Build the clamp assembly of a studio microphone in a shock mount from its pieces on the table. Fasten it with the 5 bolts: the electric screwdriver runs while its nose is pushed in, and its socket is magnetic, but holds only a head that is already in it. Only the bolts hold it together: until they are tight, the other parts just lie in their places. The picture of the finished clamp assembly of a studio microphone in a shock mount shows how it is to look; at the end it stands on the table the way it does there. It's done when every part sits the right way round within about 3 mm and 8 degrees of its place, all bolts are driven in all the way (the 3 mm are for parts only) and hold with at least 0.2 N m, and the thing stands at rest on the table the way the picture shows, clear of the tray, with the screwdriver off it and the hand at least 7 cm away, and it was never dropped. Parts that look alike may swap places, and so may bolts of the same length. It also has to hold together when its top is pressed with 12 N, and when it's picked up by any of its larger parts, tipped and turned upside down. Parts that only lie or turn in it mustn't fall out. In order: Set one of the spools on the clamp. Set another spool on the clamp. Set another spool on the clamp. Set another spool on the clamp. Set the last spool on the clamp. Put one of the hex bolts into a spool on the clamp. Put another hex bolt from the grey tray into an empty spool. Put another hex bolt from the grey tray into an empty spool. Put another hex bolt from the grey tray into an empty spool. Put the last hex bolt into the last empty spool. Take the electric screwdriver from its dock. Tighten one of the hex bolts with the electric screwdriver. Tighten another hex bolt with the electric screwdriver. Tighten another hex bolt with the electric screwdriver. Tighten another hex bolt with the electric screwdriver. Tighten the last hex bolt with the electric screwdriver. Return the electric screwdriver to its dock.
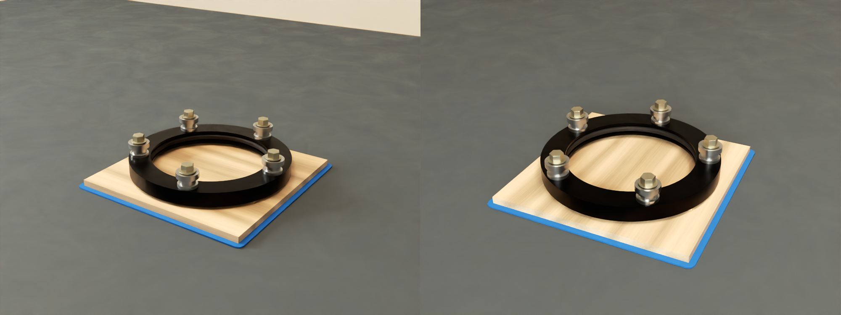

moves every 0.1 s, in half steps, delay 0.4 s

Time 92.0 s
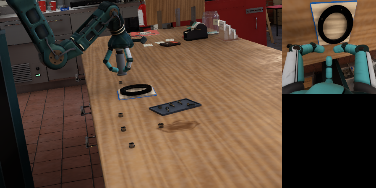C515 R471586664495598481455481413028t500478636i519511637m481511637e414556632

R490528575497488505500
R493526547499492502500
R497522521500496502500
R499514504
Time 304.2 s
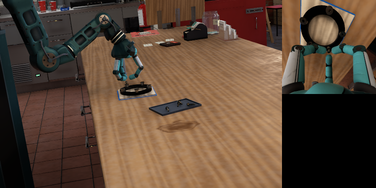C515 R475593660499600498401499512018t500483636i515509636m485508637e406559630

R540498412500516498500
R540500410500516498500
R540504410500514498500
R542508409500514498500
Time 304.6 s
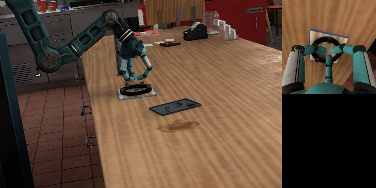C515 R484590641499600499402499522018t500483636i515509636m485508637e410558627

R540512410500514498500
R540512412500514498500
R541514414500514498500
R541516414500516498500
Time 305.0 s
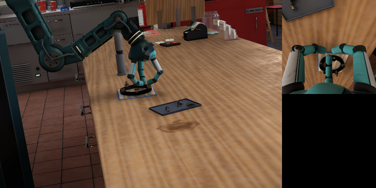C515 R493591621499600500406499533018t500483636i515509636m485508637e415557623

R536516419500514500500
R532514428500512500500
R520516454
R508518482498504499500
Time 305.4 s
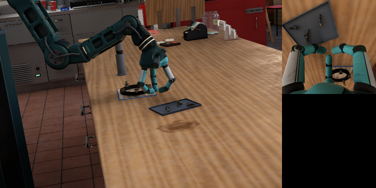C515 R503594602500600500410500543018t500483636i515509636m485508637e423554617

R503512495
R500504500
hold
hold
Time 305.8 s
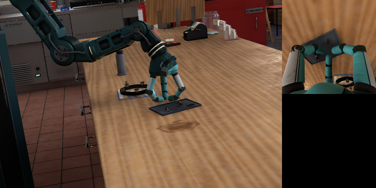C515 R508598589499600501413499550018t500483636i515509636m485508637e430550611

hold
hold
hold
hold
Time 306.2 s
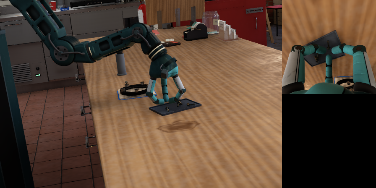C515 R509599589500600500414500550018t500483636i515509636m485508637e430551611

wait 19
R502504500
R502512500
R500520500500502500500
R500528498
R500526498
R500518500
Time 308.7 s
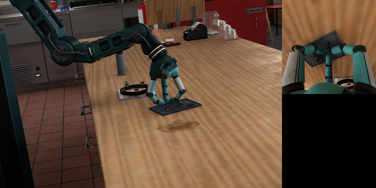C515 R509600589500600500414500550018t500483636i515509636m485508637e430551611

R500510500
hold
Rt500501501i500500501
Rt500503501i498499501m502499501
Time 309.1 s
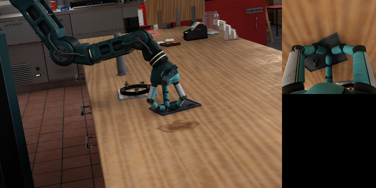C515 R509605588500600500414500551018t500483636i515509636m485508637e430551611

Rt500505500i496498500m504498500
Ri496498500
Rt500504500i496498500m504498500
Rt500504501i496498501m504498501
Rt500499500i500500501m500500501
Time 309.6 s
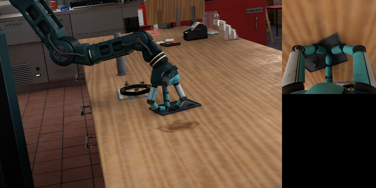C515 R509605588500600500414500551016t500484636i514508636m486508636e429551611

Rt500500499i498499498m502499498
Rt500501498
hold
Rt500501499
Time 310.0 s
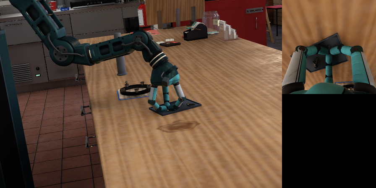C515 R509605588500600500414500551007t500489636i511506636m490506636e429551611

hold
hold
hold
hold
hold
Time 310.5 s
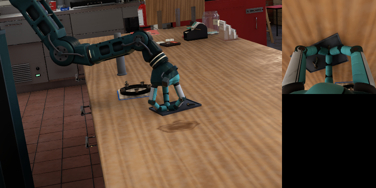C515 R509605588500600500414500551007t500489635i510506635m490506636e429551611

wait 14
Rm502498499
Rm502498499
Rm502498499
Rm502498499
Rm502498499
Rm502498499
Rm502498499
Rm502498499
Rm502498499
Rm502498499
Rm502498499
Rm502498499
Rm502498499
Rm502498499
Rm502498499
Rm502498499
R498502500m502498499
R498494500502500500500i498498499m502498499
R498482499506502499500i498498499m502498499
R498476490525512492500i498498499m502498498
R494480483546524487500m502498498
R492484477560528485500m502498498
R492488477565528488500m502498498
R493492479562526491500i498498498m502498498
